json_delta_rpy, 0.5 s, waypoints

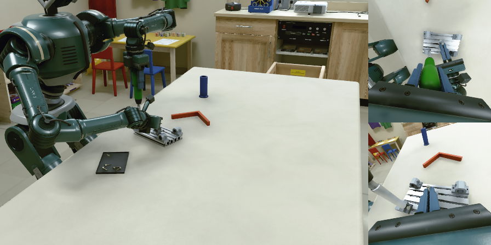R 413 55 59, 0 89 -46, 100 0 0, 3. L 346 42 217, 0 0 -100, 87 -50 0, 36. Base. Camera 1052 -1245 682, -34 85 -39, 93 37 -1

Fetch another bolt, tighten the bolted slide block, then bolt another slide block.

{"right": {"position": {"x": 0.0, "y": 0.0, "z": -5.5}, "rotation": {"roll": -0.7, "pitch": 0.1, "yaw": -0.1}, "grip": 0.00}, "left": {"position": {"x": 1.9, "y": 0.7, "z": -10.0}, "rotation": {"roll": 0.0, "pitch": -0.1, "yaw": -0.4}, "grip": 0.24}, "base": {"forward": 0.1, "left": 0.2, "turn_left": 0.0}}
